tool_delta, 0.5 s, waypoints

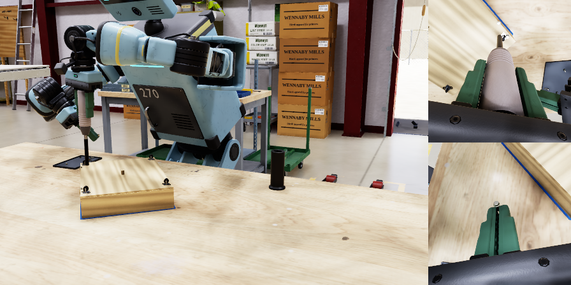R -395 293 1377, 69 72 -9, -13 0 -99, 2. L -373 189 1228, -5 100 6, -78 -8 62, 34. Base. Camera 1168, 0 22 97, 100 1 0

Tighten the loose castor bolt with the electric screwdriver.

R501499500500500500498 L494501495500505500467 B500500500
